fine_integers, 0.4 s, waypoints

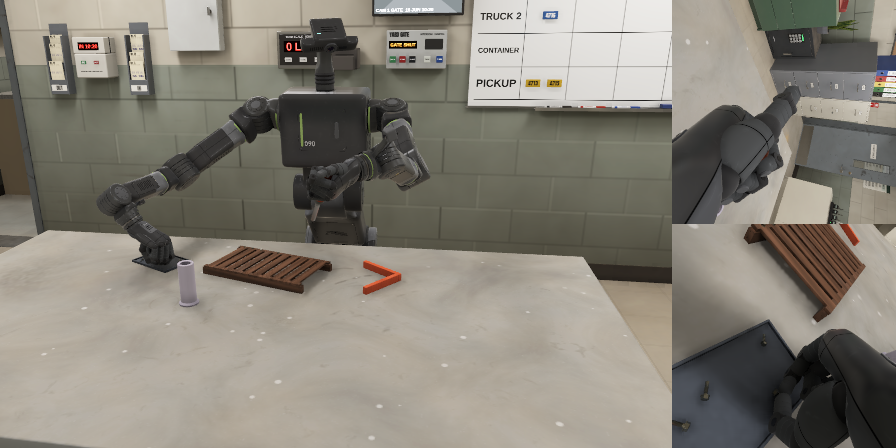R 518 -394 3, 0 0 -100, 3 100 0, 0, tips 18 38 106, 19 51 107, 6 45 65, -10 42 58, -21 41 53. L 762 72 352, 23 -93 29, -80 -1 59, 0, tips 68 -94 80, 22 -40 71, 5 -34 63, -12 -32 62, -28 -42 72. Base. Camera 1930 341 618, -94 -15 -31, -16 99 -1
51772,-39366,270,453,31400,-18,0,1817,3822,10597,1928,5099,10718,639,4456,6524,-986,4226,5779,-2142,4090,5250,76186,7229,35157,12640,-4322,9780,0,6776,-9406,7974,2170,-3980,7146,507,-3378,6331,-1155,-3197,6165,-2832,-4219,7202,0,0,0

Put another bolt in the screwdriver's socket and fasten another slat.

51912,-37577,1535,1323,32113,461,0,1815,4291,10468,1990,4777,10566,637,4461,6584,-995,4248,5768,-2079,4052,5254,76173,7242,35216,12681,-4312,9758,0,6476,-9535,8010,2220,-4142,6611,520,-3731,5851,-1108,-3449,5776,-2848,-4251,7070,2,25,4
